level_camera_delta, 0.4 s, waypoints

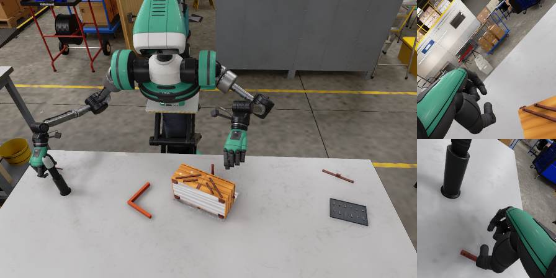R -772 1037 867, 14 99 -2, -22 1 -98, 17, tips 17 24 106, 17 69 108, 7 44 74, -10 40 66, -22 39 59. L 70 762 655, -1 93 -36, 30 35 89, 8, tips 17 -30 106, 18 -63 108, 6 -44 74, -10 -40 66, -22 -39 60. Base. Camera 1053, -1 69 73, 100 1 0

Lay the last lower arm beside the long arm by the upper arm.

R500514502500500500501t500500500i500500500m500500499r500500500l500500500 L500500500500500500501t500500500i500500500m500500500r500500500l500500500 B500500500
